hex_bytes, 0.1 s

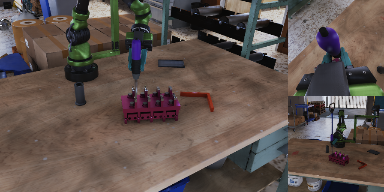R -18 394 903, -9 69 -72, -99 0 12, 31. Camera 631, 1 49 87, 100 -2 0

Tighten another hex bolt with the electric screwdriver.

7F980280C800800800FFF
